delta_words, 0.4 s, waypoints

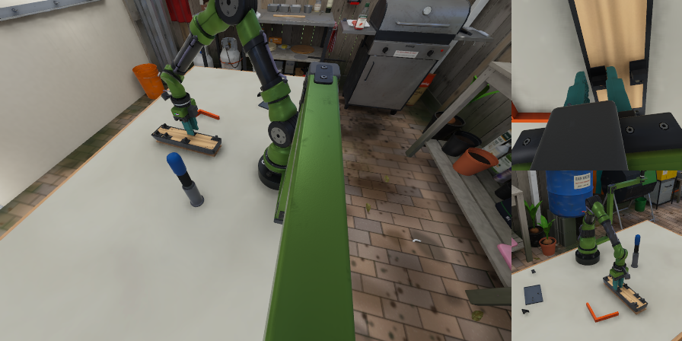R -275 473 600, 1 100 0, -32 1 -95, 27. Camera 540, 0 78 62, 100 0 0

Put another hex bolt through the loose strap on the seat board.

R right 35 up 22 away 30 ccw 1
